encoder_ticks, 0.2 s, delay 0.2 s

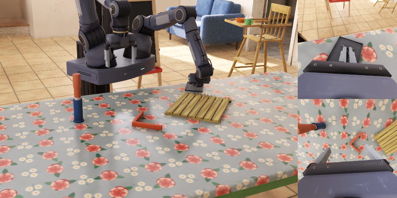R joints 16 14 2 93 -21 69 13, 433 -372 1022, 0 0 -100, 34 94 0, 110. L joints -13 76 -16 74 -31 86 -16, 419 240 778, -59 57 -57, 69 72 0, 6. Torso joints 508. Base. Camera 1514 -1470 1446, -60 72 -36, 76 65 2
2232,2213,2071,3104,1807,2830,2192,110,1896,2907,1864,2892,1697,3024,1870,6,508,0,0,2048

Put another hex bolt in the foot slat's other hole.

2232,2213,2071,3104,1807,2830,2192,110,1893,2893,1863,2900,1697,3029,1867,0,508,0,0,2048
